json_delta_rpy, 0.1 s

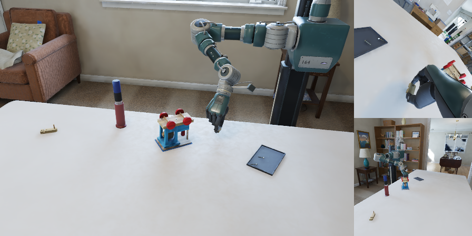R 400 -389 38, 0 0 -100, 93 -36 0, 14, tips 15 27 124, 15 67 125, 6 45 63, -10 43 56, -22 42 51. Base. Camera 1393 -425 662, -85 -12 -51, -15 99 1

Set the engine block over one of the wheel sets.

{"arm": {"position": {"x": 0.7, "y": -1.0, "z": 1.6}, "grip": 0.00}}
